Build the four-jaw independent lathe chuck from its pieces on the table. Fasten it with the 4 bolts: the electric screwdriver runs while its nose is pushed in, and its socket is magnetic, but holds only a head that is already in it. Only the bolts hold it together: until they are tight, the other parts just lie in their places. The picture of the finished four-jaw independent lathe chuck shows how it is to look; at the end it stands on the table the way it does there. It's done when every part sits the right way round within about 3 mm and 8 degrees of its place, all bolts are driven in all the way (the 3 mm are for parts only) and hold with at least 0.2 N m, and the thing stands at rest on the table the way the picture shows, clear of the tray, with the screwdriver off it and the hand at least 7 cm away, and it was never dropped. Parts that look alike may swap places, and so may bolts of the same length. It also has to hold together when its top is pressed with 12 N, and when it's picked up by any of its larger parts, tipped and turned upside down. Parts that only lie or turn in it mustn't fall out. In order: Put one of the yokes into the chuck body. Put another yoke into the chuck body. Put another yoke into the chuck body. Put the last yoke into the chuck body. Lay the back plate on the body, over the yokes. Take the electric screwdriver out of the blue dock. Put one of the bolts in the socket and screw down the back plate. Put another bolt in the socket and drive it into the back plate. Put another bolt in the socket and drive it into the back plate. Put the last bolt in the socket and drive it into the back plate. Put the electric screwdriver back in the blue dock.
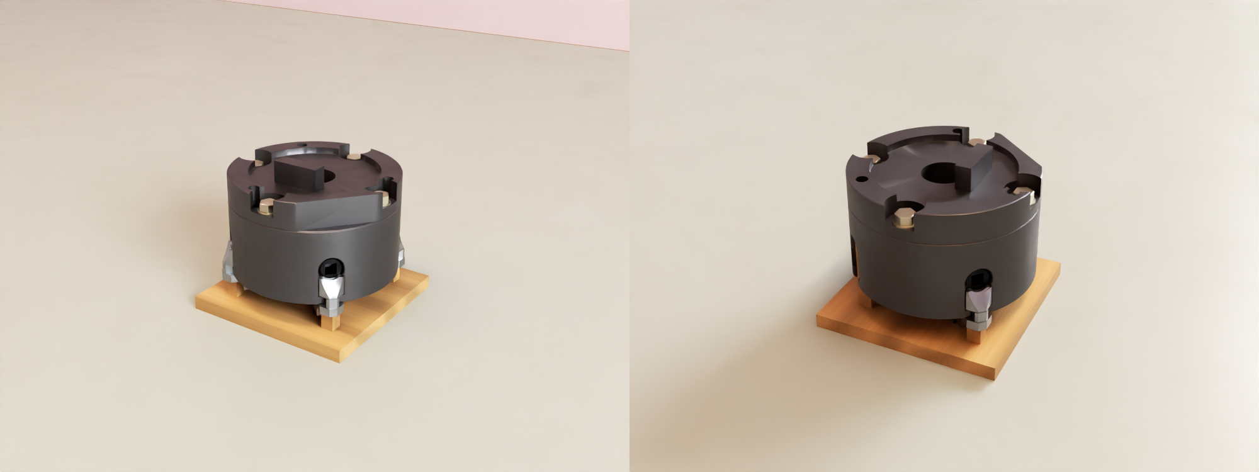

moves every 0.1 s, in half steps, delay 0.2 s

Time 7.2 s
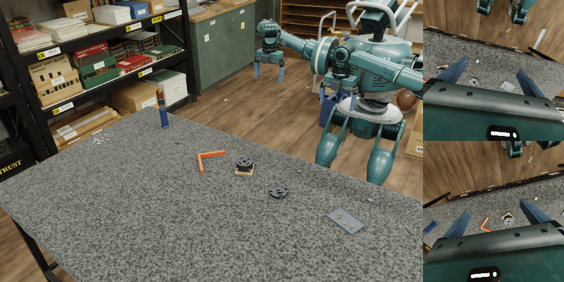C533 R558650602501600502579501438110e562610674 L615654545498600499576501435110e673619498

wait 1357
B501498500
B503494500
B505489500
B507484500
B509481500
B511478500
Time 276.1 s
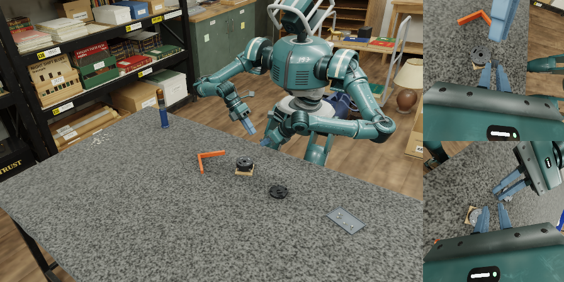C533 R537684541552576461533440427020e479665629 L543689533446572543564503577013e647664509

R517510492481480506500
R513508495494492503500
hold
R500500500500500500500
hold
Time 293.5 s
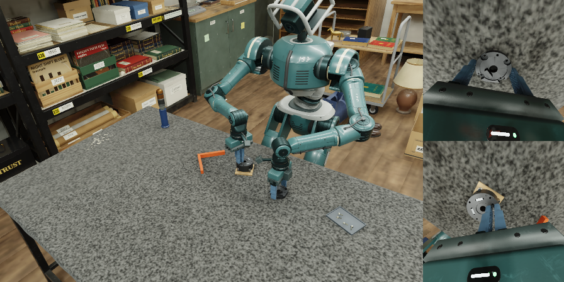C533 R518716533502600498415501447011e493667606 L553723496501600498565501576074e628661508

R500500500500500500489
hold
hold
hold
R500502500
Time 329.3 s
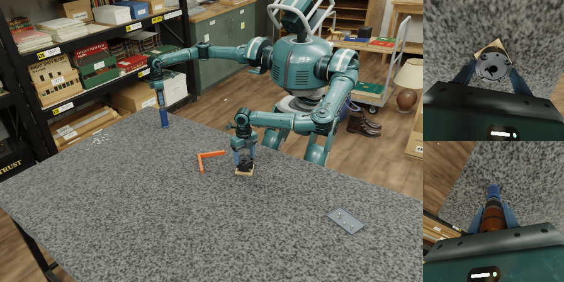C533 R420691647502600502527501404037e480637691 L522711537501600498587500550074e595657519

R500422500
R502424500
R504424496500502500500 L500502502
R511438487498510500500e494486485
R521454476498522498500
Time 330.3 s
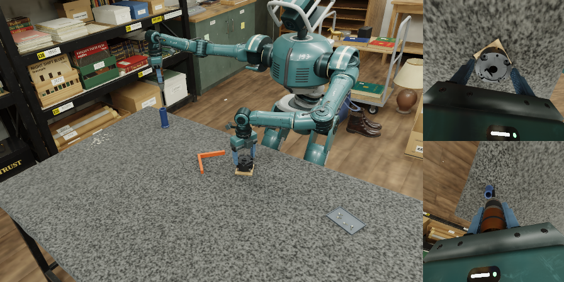C533 R427659639504600500507499400037e476632685 L522711537501600498587500550085e595657519

R573490421499548494500 L511458487498506502500
R573494421499546492500 L523456472496512502484
R575492421501546492500e489490469 L543462450494520503500
R575492421501546494500 L560470432492528503489
R573492421501544494500 L568482425492530503500
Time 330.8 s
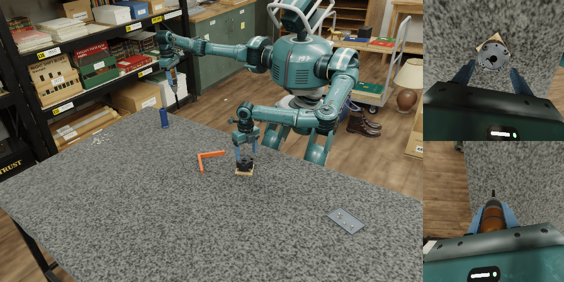C533 R447655617509600496458500409037e474629679 L524702534500600496589502546072e598653516

R571496421501544492500 L571488423492528503489
R571496421501544492500 L569492421492526503500
R573496423503544492500e492484447 L569494421492524501489
R575498423503544492500 L571498423492524501500
R574500425503544492500 L569502423490524501489
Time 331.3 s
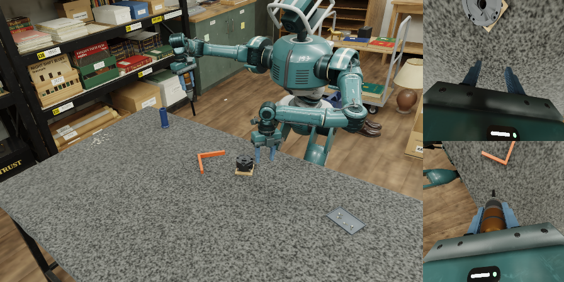C533 R465654597512599494427505432037e471626667 L541697517495599490597508523052e621648506

R574502425503542492500 L569504423490524501500
R573502423503542492500 L568506425490524499489
R571502421505544492500e506482428 L570506425490522499500
R569500423505546490500 L570508425490522501495
R568498425505546490500 L568510427490524501500
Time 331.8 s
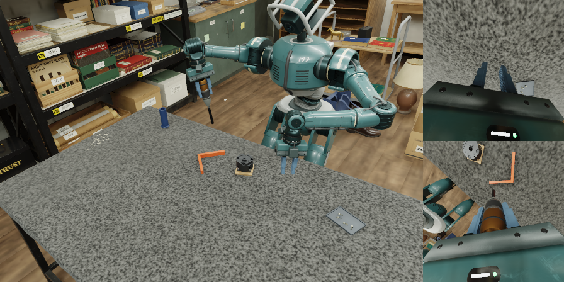C533 R487654573516598490405513471037e470623650 L562697494490598482599510496023e643646504

R570500425505544490500 L568510427490524499500
R571502423505546490500 L569512423490522499500
R568504427507548491500 L569516423490522499500
R563506436507546491500 L568520425488524499500
R554508445505540492500e523488450 L568522427488524499500
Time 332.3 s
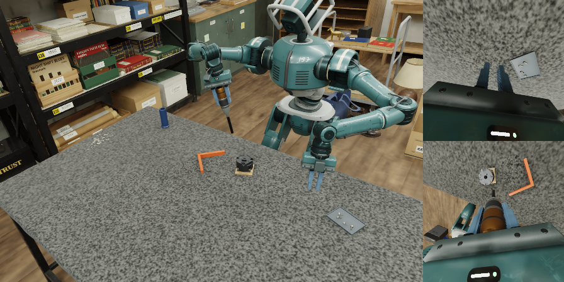C533 R506655552520597488404522515037e475619629 L581700473485596476596508474018e661645508

R536508464503524494500 L568526429488524497500
R520508478 L565532433488524497500
R507506491500502500500 L556542442488520497500
L545546451490516499500
L525540472494508499500
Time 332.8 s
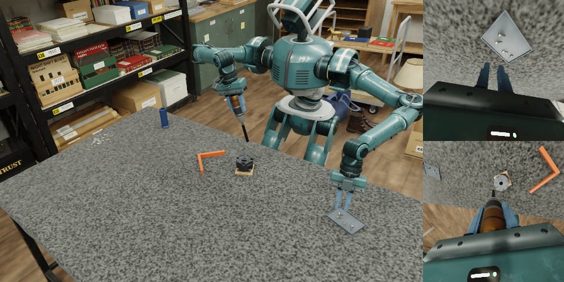C533 R518658539523597487413526542037e480617616 L600707454481593470588503452018e671645512

L509528489
L502514496
hold
hold
hold
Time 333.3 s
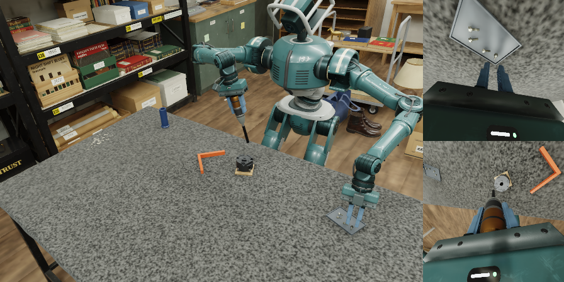C533 R518658539522597487413526543037e480617616 L607716447479592467584499446018e671647512

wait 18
L500500500500502500492
L500506502
L500512502500500500494
L500518500
L498522498
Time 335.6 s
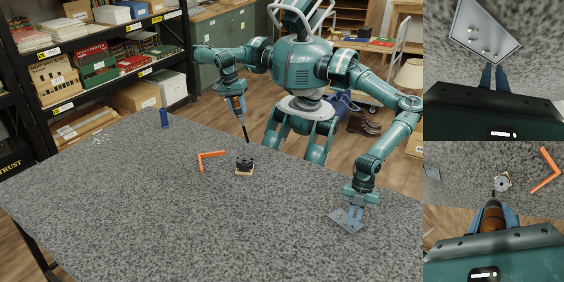C533 R518658539522597487413526543037e480617616 L607717447479592467583499445010e671648512

L500520500
L500514500
hold
hold
L502500500500500500491
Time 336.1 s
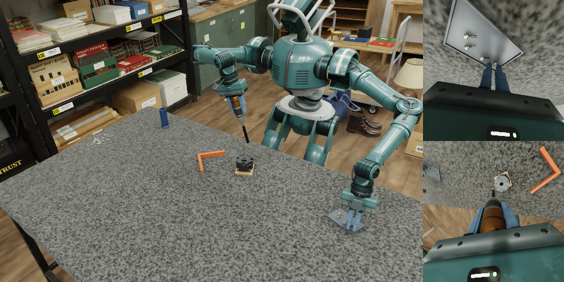C533 R518658539522597487413526543037e480617616 L607722447479592467584499445009e670650512

hold
hold
hold
hold
hold
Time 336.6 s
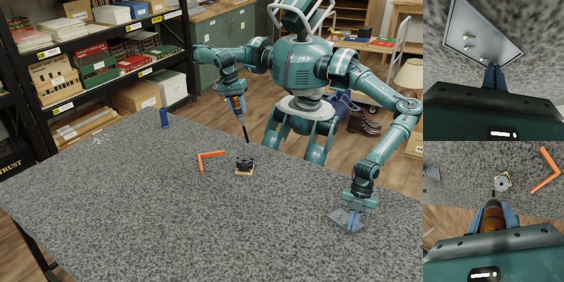C533 R518658539522597487413526543037e480617616 L607722447479592467584499445003e670650512

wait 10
L500494500
L500482500
L495464506502496502500
L490446515505492507500
L477438532514484516500
L460438552526470525500
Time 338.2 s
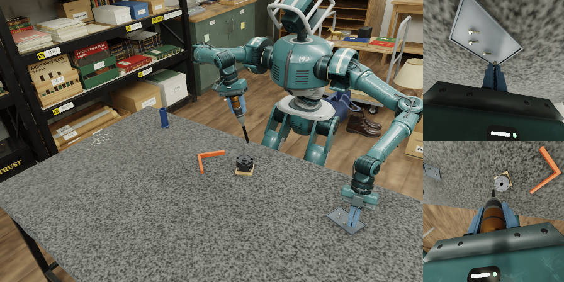C533 R518658539522597487413526543037e480617616 L606717448479592468585501447003e671648512

L446444569531462529500
L441452578533462530500
L437462584535462528500e506488501
L435470584537462526500
L435474584540464522500
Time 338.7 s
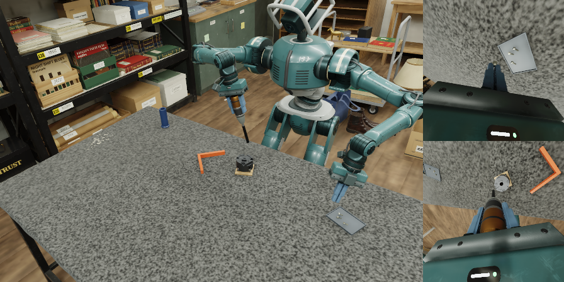C533 R518658539522597487413526543037e480617616 L596702461466592480592529475003e675644514

L434478588542464521500
L435480586542466519500
L432480587542466519500
L433484585542466517500
L433486583545468513500
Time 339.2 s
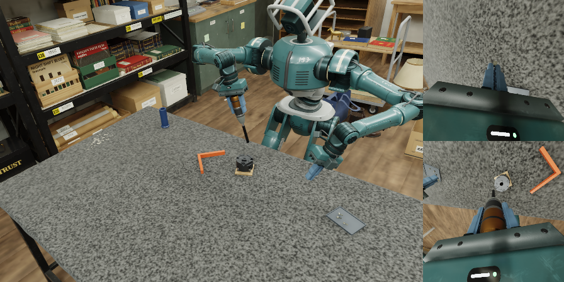C533 R518658539522597486413526543037e480617616 L578695483450587499585549522003e674644513

L435492582547470511500
L435498584549468509500
L437500584551470507500e469516491
L436504588553472508500
L441512580552474505500
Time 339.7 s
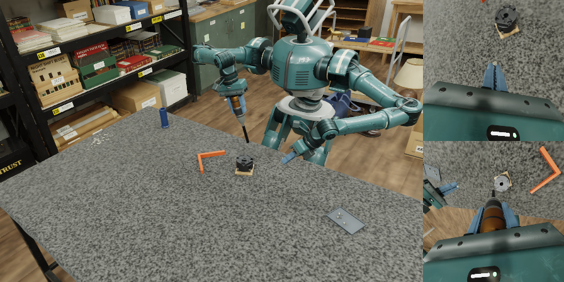C533 R518658539522597487413526543037e480617616 L559693508437575519563535569003e667648510

L451520567548478501500
L465524549536484500500
L481526526
L491520511
L498510504500500502500
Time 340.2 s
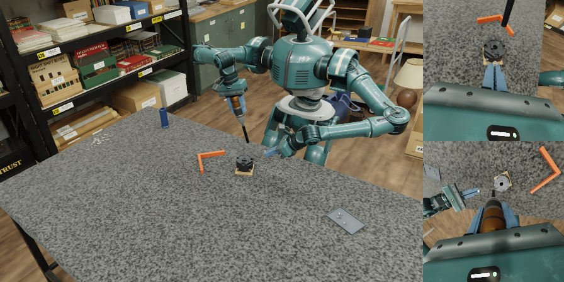C533 R518658539522597487413526543037e480617616 L546698525430562535546503589003e658656509

hold
hold
hold
hold
hold
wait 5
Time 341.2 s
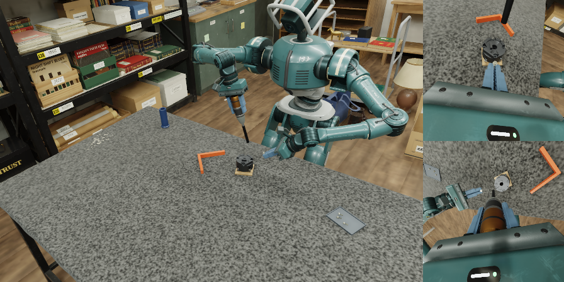C533 R518658539522597487413526543037e480617616 L545700526429561534546503589003e657658509

hold
R502492500
R504482500
R521478492
R546484481
R561504476
R559528476
R544538483
